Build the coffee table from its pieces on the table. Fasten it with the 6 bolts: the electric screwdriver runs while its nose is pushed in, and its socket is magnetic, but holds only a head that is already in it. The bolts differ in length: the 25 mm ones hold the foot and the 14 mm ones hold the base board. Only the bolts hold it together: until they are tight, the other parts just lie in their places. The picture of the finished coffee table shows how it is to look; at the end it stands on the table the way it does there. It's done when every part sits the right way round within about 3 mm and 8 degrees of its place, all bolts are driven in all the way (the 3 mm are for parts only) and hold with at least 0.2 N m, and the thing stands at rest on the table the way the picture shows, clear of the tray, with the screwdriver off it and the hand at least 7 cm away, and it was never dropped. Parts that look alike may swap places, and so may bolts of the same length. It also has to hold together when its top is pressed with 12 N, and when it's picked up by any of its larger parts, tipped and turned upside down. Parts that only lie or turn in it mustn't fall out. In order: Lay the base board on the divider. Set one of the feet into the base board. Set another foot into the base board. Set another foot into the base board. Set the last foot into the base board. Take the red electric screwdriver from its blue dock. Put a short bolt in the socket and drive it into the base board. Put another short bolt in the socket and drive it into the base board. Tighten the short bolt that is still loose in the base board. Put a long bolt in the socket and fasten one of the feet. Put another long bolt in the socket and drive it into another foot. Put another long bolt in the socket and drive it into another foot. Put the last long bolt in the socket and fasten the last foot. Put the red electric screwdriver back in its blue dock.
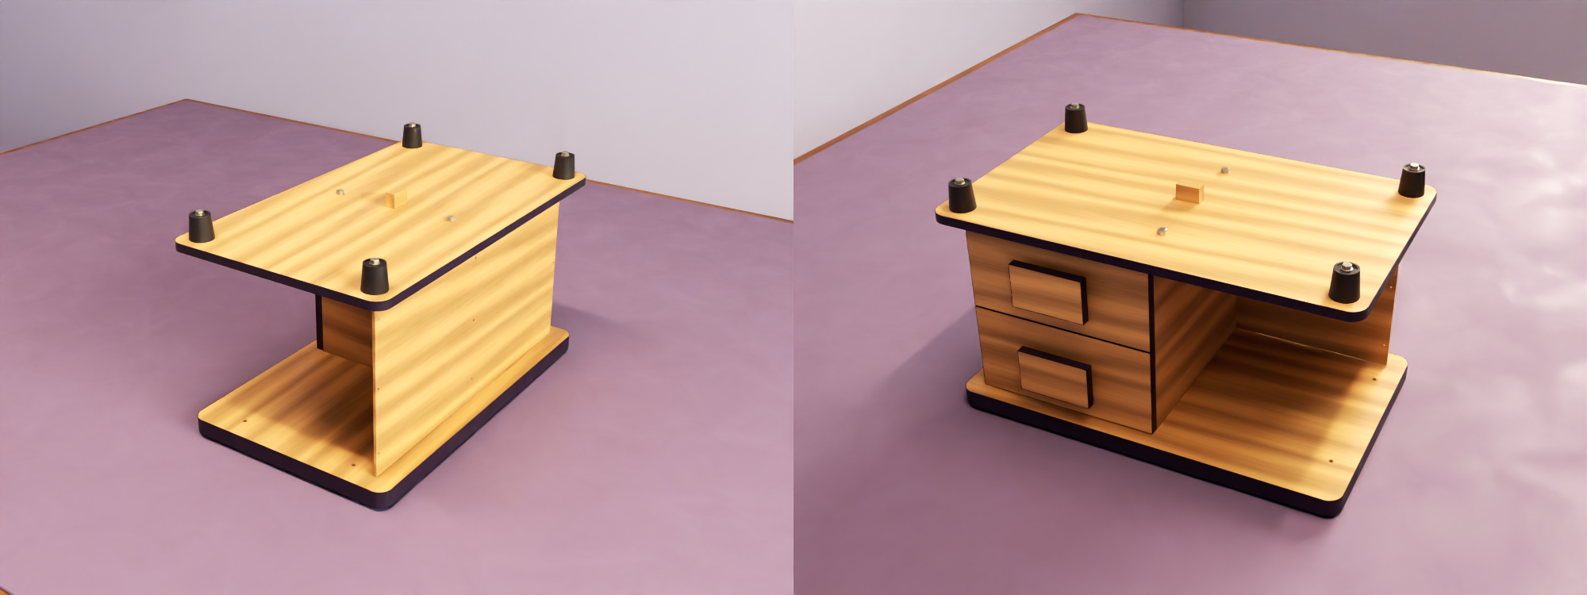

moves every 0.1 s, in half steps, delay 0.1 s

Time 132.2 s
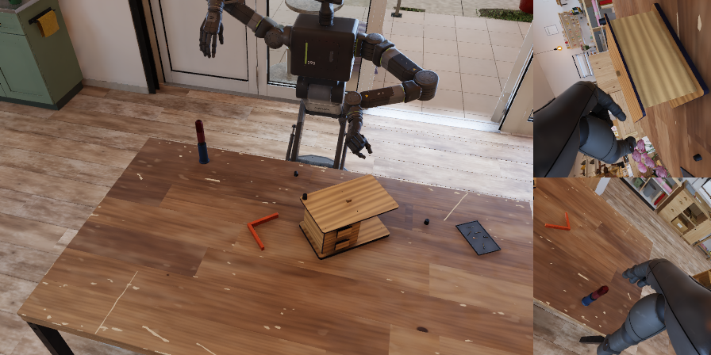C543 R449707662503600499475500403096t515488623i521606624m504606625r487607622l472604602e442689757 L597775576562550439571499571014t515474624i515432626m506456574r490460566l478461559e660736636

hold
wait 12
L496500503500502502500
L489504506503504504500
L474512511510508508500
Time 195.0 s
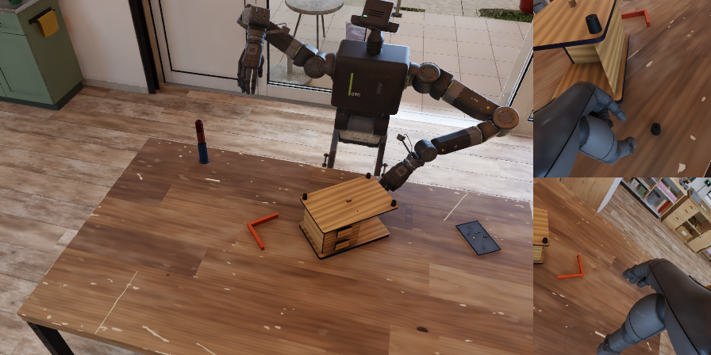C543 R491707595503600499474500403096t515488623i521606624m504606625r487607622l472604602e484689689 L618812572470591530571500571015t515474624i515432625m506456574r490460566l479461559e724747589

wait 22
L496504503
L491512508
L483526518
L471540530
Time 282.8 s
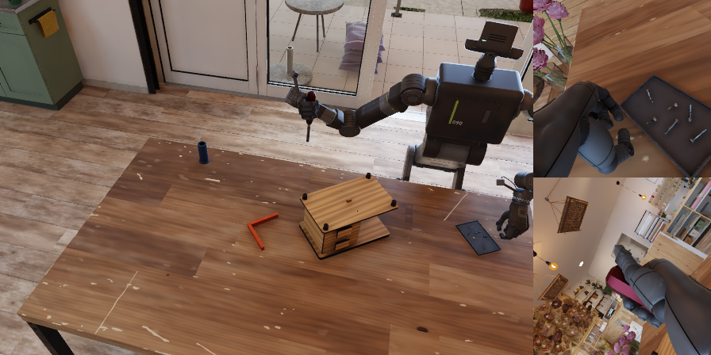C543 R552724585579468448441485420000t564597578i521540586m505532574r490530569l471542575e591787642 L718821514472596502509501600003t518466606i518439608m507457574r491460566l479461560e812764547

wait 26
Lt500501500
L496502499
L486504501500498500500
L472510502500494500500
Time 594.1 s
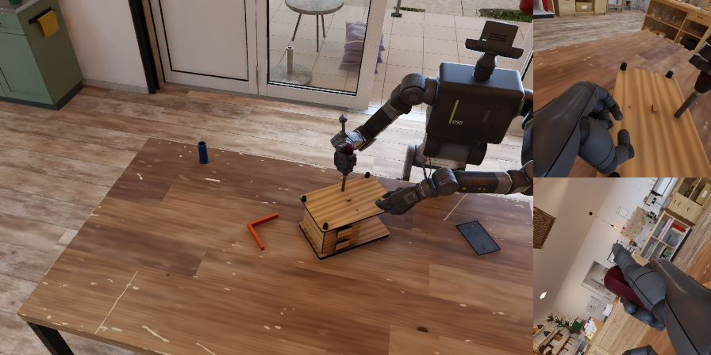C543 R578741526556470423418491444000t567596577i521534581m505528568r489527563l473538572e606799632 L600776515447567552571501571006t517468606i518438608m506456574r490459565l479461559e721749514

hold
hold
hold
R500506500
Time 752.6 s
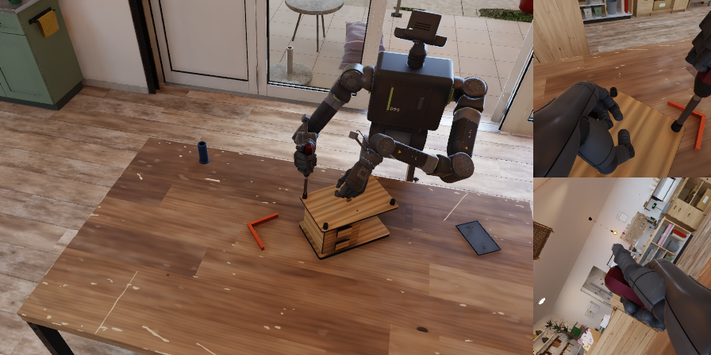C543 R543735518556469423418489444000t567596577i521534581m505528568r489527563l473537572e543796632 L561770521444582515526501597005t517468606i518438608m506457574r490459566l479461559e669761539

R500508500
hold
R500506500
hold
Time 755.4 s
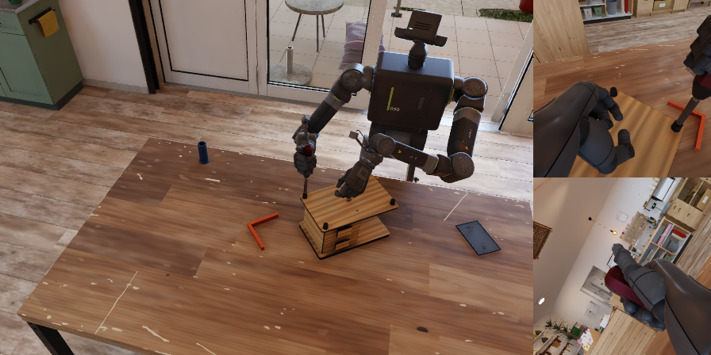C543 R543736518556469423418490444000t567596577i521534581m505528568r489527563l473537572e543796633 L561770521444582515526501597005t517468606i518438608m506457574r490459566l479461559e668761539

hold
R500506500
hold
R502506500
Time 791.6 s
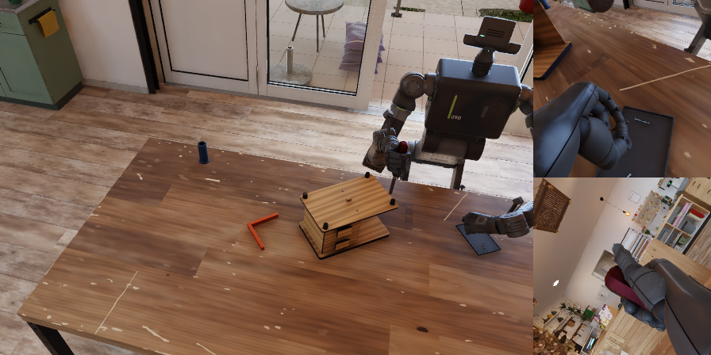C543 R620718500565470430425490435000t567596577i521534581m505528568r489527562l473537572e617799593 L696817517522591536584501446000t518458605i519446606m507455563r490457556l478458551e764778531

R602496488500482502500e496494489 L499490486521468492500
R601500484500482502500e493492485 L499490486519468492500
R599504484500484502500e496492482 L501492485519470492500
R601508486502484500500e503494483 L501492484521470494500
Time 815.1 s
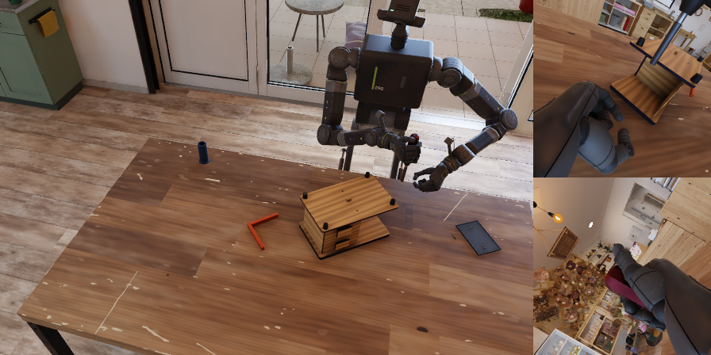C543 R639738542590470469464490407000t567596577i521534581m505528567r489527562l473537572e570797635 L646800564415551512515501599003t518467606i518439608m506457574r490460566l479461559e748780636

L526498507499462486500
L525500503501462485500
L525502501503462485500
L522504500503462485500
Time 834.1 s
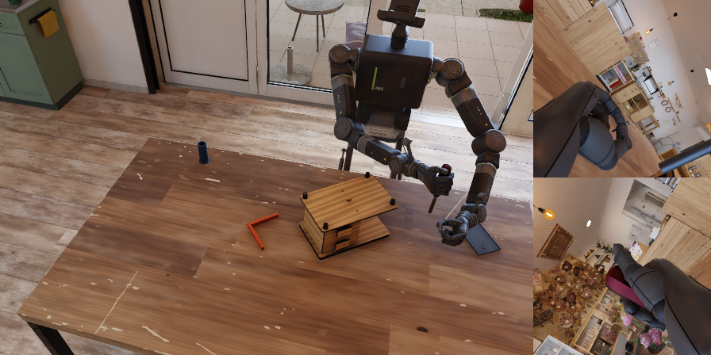C543 R655738503590470469464490407000t567596577i521534581m505528567r489527562l473537571e584769607 L646789492402483491491502600000t518459605i519446607m506455562r490457556l478458551e717771586

hold
hold
L498496502
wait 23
L498496509
L493498518
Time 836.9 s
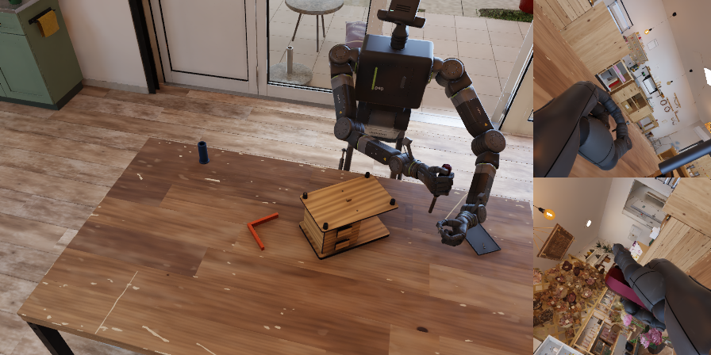C543 R655738503590470469464490407000t567596577i521534581m505528567r489527562l473537571e584769607 L646789492402483491491502600000t519459605i519446607m506455562r490457556l478458551e718771586

L489498529
L486496542500500502500
L483496550
L481496557
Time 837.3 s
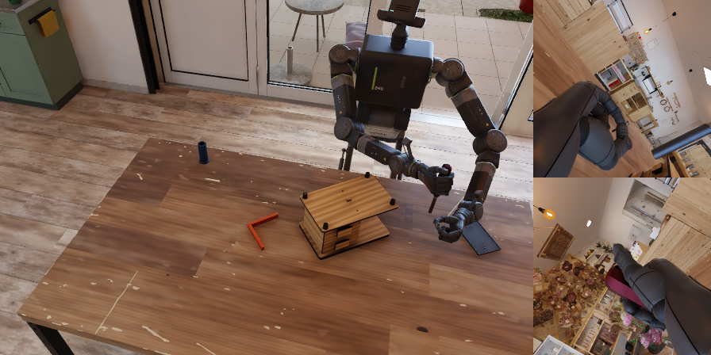C543 R655738503590470469464490407000t567596577i521534581m505528567r489527562l473537571e583769607 L644789498402482491491501600000t519459605i519446607m506455562r490457556l478458551e722774591

L482496553502500500500
L485498540
L491496524
hold
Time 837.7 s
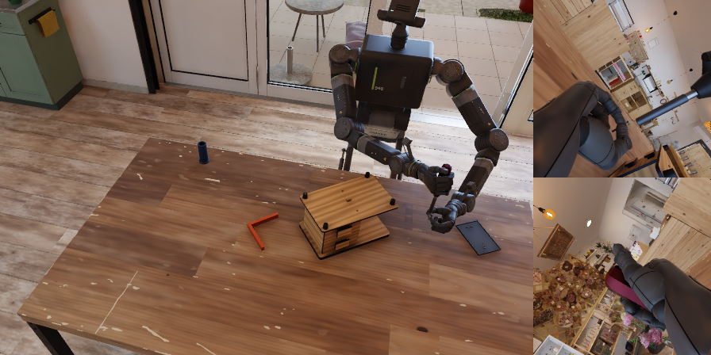C543 R655738503590470469464490407000t567596577i521534581m505528567r489527562l473537571e583769607 L641789508402483491490500600000t519459605i519447607m506455562r490457556l478458551e726777597

Lt500493496
L499498504
hold
hold
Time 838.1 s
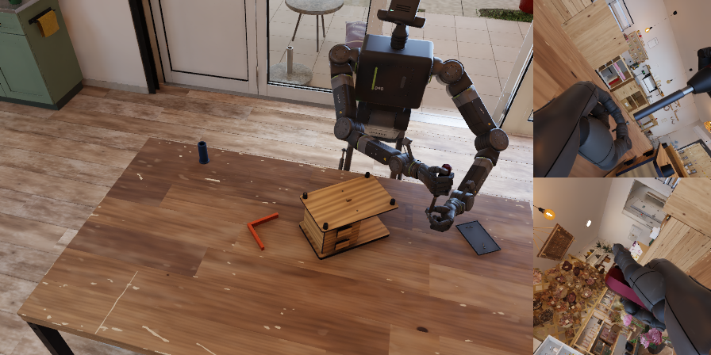C543 R655738503590470469464490407000t567596577i521534581m505528567r489527562l473537571e583769607 L641789508402482491491500600000t518459605i519446607m506455562r490457556l478458551e727777597

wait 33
L498494502t501488493i503511492m500500501
L500488500t501487492i503513491
L500486500
L500486500t501487492
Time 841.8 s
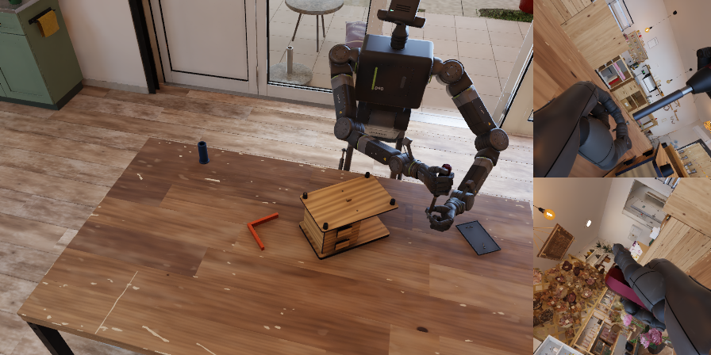C543 R655738503590470469464490407000t567596577i521534581m505528567r489527562l473537571e583769607 L641788508402482491491500600000t518458605i519446607m506455563r490457556l478458551e727777597

L498488502
L498488502
L498488502m500500499
L498488502
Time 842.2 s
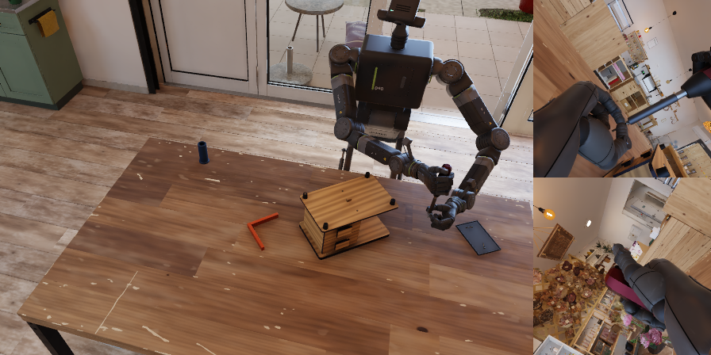C543 R655738503590469469464490407000t567596577i521534581m505528567r489527562l473537571e583769607 L641786508402483491491500600000t518458605i519446607m506455563r490457556l478458551e728776597

L496488503
L496486503
L496486503
L496486503
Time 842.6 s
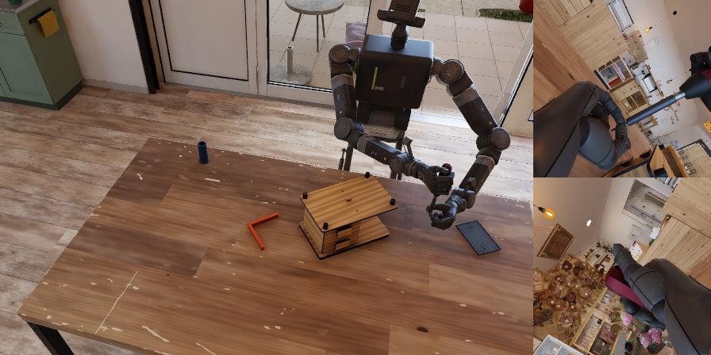C543 R655737503590470469464490407000t567596577i521534581m505528567r489527562l473537571e583769607 L641785508402483491491500600000t517458605i519446607m506455562r490457556l478458551e728776597

L496486503
L496486503
L496488501
L496488501
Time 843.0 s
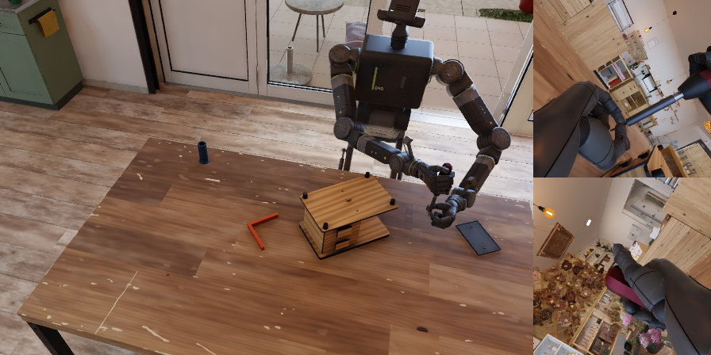C543 R655737503590471469465490407000t567596577i521534581m505528567r489527562l473537571e583769607 L640784508402482491491500600000t516458605i519446607m506455562r490457556l478458551e728776597

hold
L496490503t504487492
hold
hold
R498506502499500496500 L498492502
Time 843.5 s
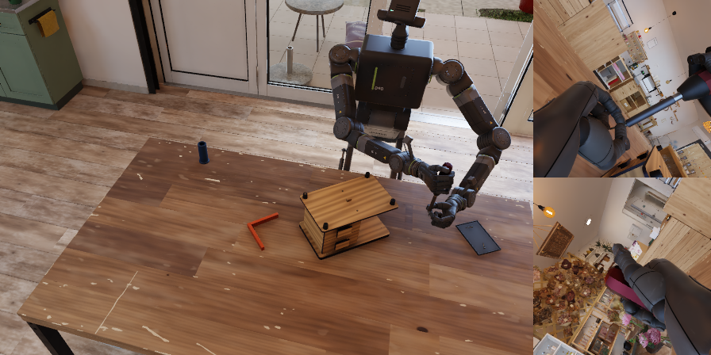C543 R655737503591471469465489407000t567596577i521534581m505528567r489527562l473537571e583769607 L640783507402482491491500600000t516458605i519446607m506455562r490457556l478458551e728775596

hold
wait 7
L499500504
L503506504
L503508504
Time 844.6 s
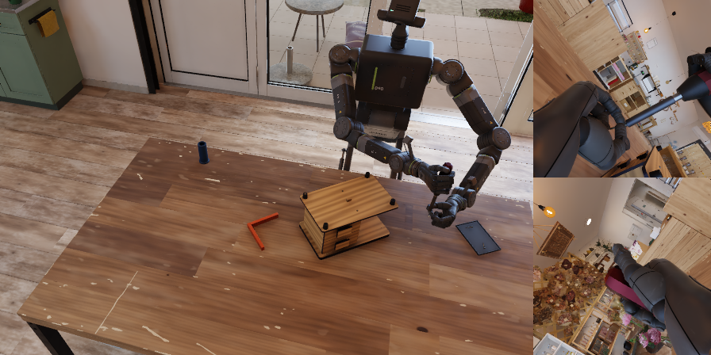C543 R655737503591471469465490407000t567596577i521534581m505528567r489527562l473537571e583769607 L640784508402482491491500600000t516458605i519446607m506455562r490457556l478458551e728776597

L501508504
L501510504
L501510504
Lt504487492
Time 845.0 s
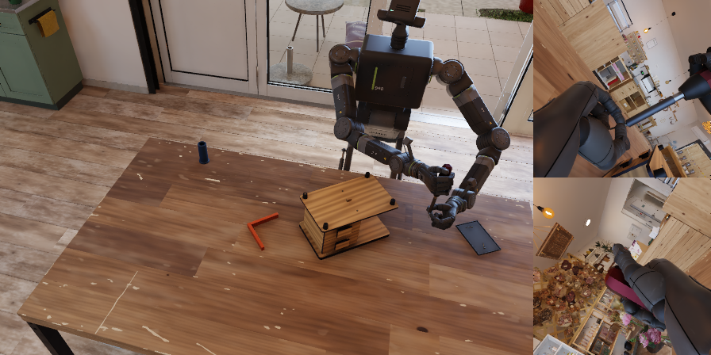C543 R655738503590470469464490407000t567596577i521534581m505528567r489527562l473537571e583769607 L641786508402482491491501600000t517458605i519446607m506455562r490457556l478458551e727776597

hold
L498498502
L498494502
L496490503
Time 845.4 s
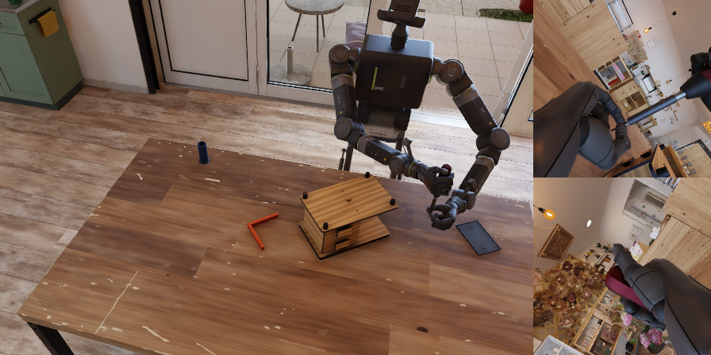C543 R655738503590469469464490407000t567596577i521534581m505528567r489527562l473537571e584769607 L641786508402482491491500600000t517458605i519446607m506455562r490457556l478458551e728776597

L496490503
L496490503
L496488503
L496486503
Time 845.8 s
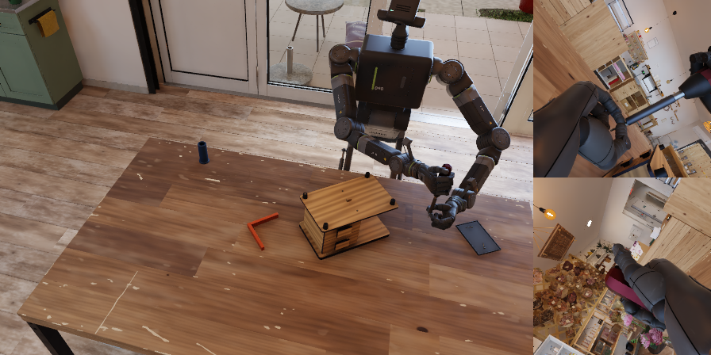C543 R655738503590470469465490407000t567596577i521534581m505528567r489527562l473537571e583769607 L641785508402483491491500600000t517458605i519446607m506455562r490457556l478458551e728776597

L496486503
L496486503i503514490
L496486503
L496486503t504487493
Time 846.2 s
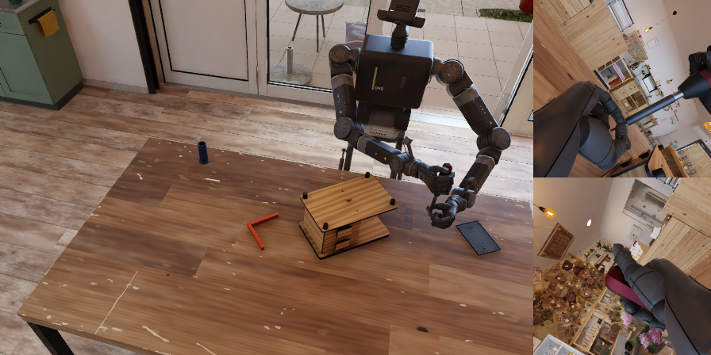C543 R655737503590470469465490407000t567596577i521534581m505528567r489527562l473537571e583769607 L640784508402482491491500600000t517458605i519446607m506455562r490457556l478458551e728776597

hold
hold
L496492503
hold
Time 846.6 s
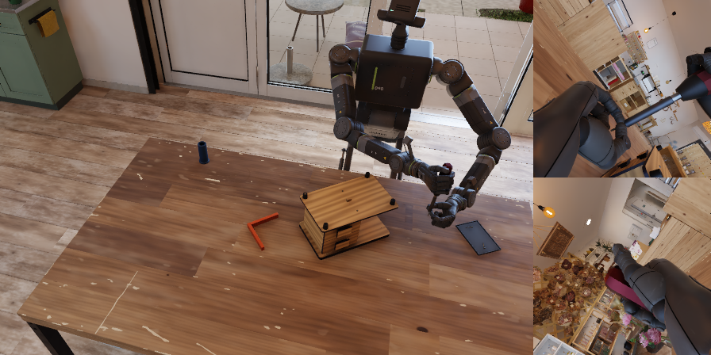C543 R655737503591471469465490407000t567596577i521534581m505528567r489527562l473537571e583769607 L640784508402482491491500600000t517458605i519446607m506455562r490457556l478458551e728775597

hold
Lt504487492
hold
hold
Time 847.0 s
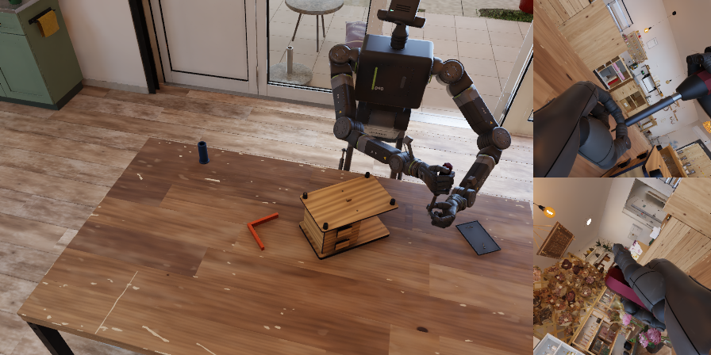C543 R655737503591471469465489407000t567596577i521534581m505528567r489527562l473537571e583769607 L640783508402482491491500600000t518458606i519446607m506455562r490457556l478458551e728775597

hold
hold
hold
hold
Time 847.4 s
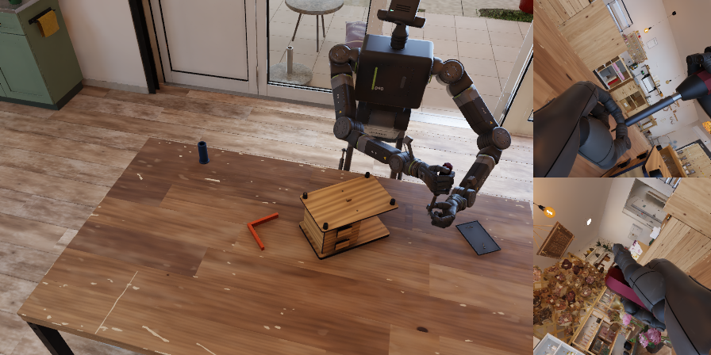C543 R655737503591471469465489407000t567596577i521534581m505528567r489527562l473537571e583769607 L640783508402482491491500600000t518458606i519446607m506455562r490457556l478458551e728775597

hold
L499494504t503492495i502509494
L499496504t500499499i500502499
L498498502t500501500i500499500
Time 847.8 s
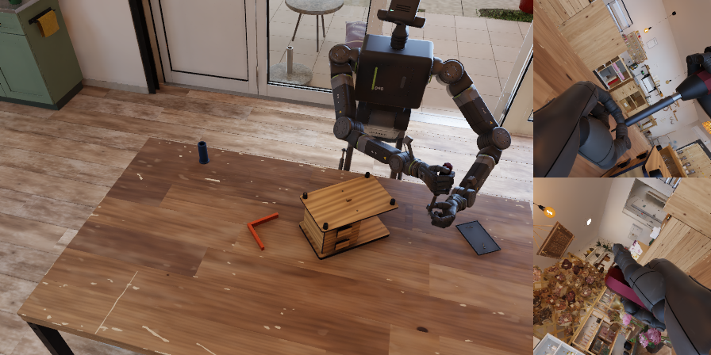C543 R655737503591471469465490407000t567596577i521534581m505528567r489527562l473537571e583769607 L640783508402482491491500600000t517458606i519446607m506455562r490457556l478458551e728775597

L498500502t500502500i500498500
L498500502t500503500i500498500
Lt500503500i500497500
L502498502t500507501i499494500m500501503r500502502l500501502
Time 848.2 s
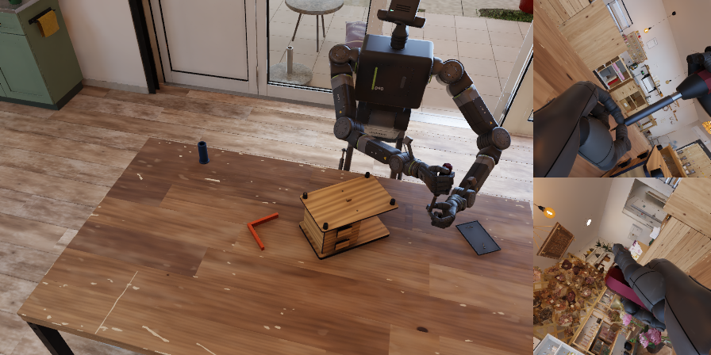C543 R655737503590471469465490407000t567596577i521534581m505528567r489527562l473537571e583769607 L640784508402482491491500600000t517461606i519444608m506455562r490457556l478458551e728776597

L517496503i499493500m500501506r500501503l500501503
L532498506r500502507l501502506
R499492504 L545504509i500499500m500500506r500500505l500501503
L542506508t500501500i500501500m500500506r500501503
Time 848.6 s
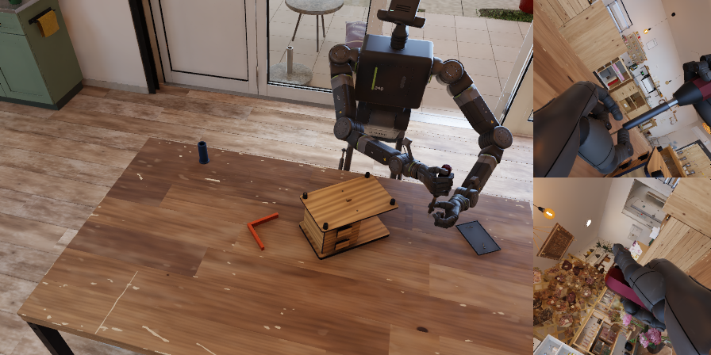C543 R655738503590470469464490407000t567596577i521534581m505528567r489527562l473537571e583769607 L645784508402482491491500600005t517467607i518437608m506456568r490459561l478460555e732773598

L525502505m500500505r500500502l500500502
Lm500500502r500500502
Li500501500m500500502r500500502
Lr500500502l500500502
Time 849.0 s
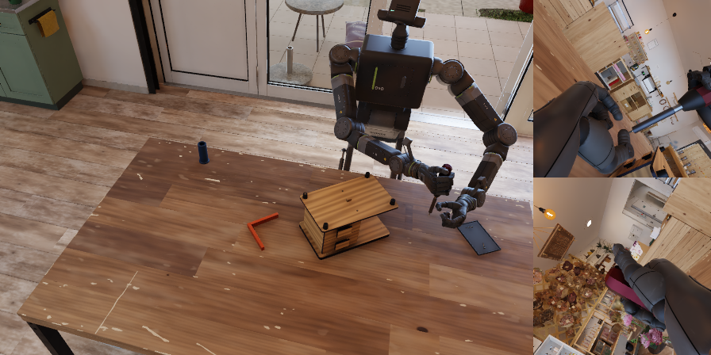C543 R655738503590469469464490407000t567596577i521534581m505528567r489527562l473537571e583769607 L650785508402482491491500600005t517468607i518438608m506457574r490459565l478460558e734772599

Lr500501501
Lr500501501l501501502
Ll501501501
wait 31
R493492505500498502500 L493496507500500498500
R486486511500496502500 L483492516501502494500
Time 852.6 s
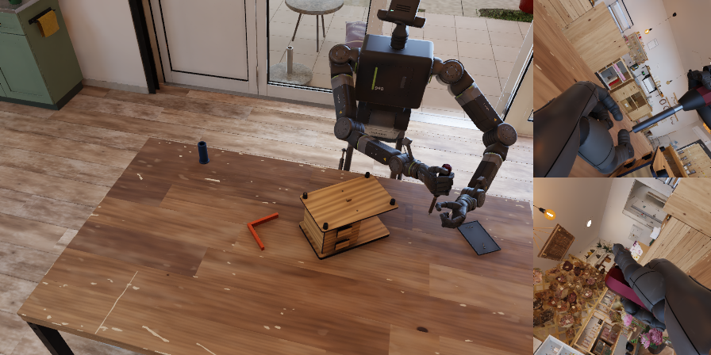C543 R655738503590469469465490407000t567596577i521534581m505528567r489527562l473537571e583769607 L650785508402483491491500600005t517467607i518438608m506457574r490460566l479461560e734772599

R471472518498492500500 L465486527501504485500
R454460527498486500500 L443476542500508478500
R440450534500482502500 L431468553500510471500
R429444541500478502500 L424456560501510465500
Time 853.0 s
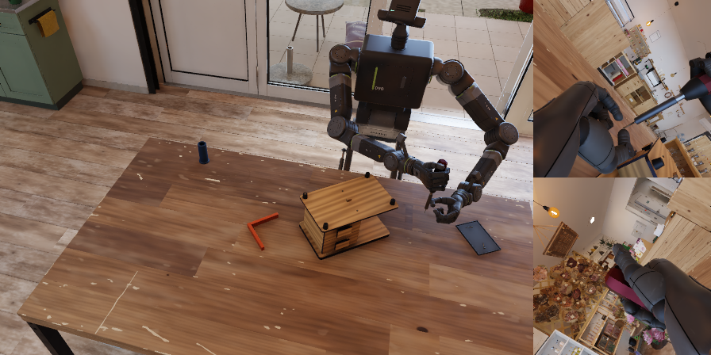C543 R648732507592469476471489405000t567596577i521534581m505528567r489527562l473537571e567765606 L641782515400494495495501600005t517467607i518438608m506457574r490460566l479461560e736770599

R425444545498476502500 L429452561501510463500
R422448550498474500500 L434450558499512464500
R419456553500472500500 L443452554499512464500e508426458
R413458556500472502500e393390525 L451448553498512462500
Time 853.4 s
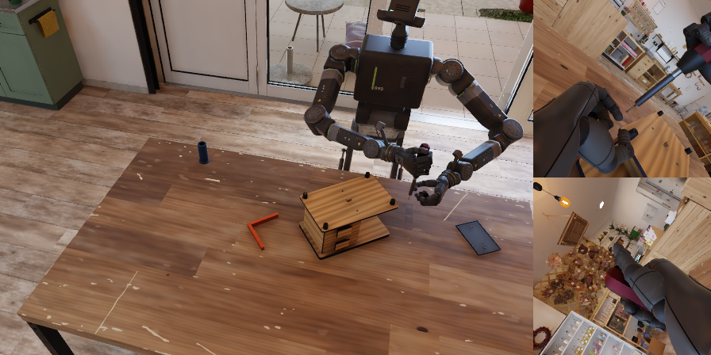C543 R633722517595469491487489401000t567596577i521534581m505528567r489527562l473537571e542749607 L627774527402520502502501600005t517467607i518438608m506457574r490460566l479461560e738761594

R414464560500472502500 L461452551498512462500e500418459
R417470565498470502500 L465456552497512462500
R421482567498468502500 L473464550497514462500
R426488568498468502500 L483470546497514462500
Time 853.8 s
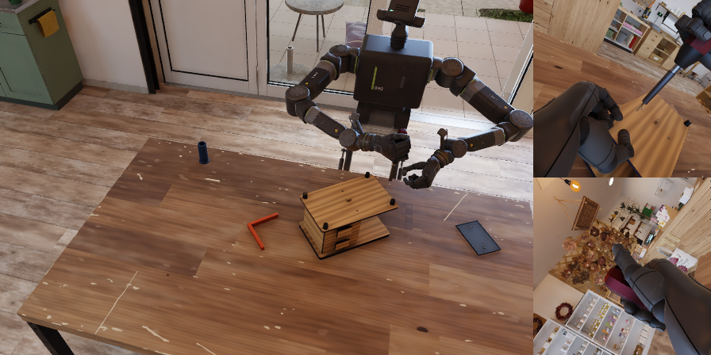C543 R616716530595469510507490401000t567596577i521534581m505528567r489527562l473537571e526732615 L619766537411545509510501599005t517467607i518438608m506457574r490460566l479461560e737746587

R435502572498468500500 L493480544495512462500
R444516578498468500500 L500492543493512463500
R466526584498470500500 L508506539493512463500
R491528589498472502500 L515520536493512465500
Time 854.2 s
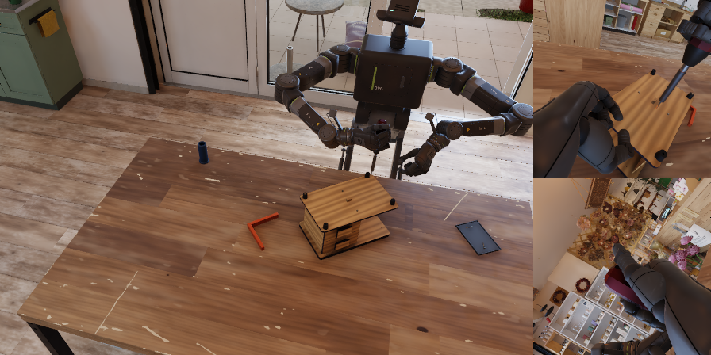C543 R604718546590469530528490405000t567596577i521534581m505528567r489527562l473537571e517729624 L619764546428568513519501598005t517467607i518438608m506457574r490460566l479461560e735738583

R516528578498478502500e485504517 L520526529494510471500
R530524557498486500500 L518524521495508476500
R527522533 L513514512497504486500
R513524516
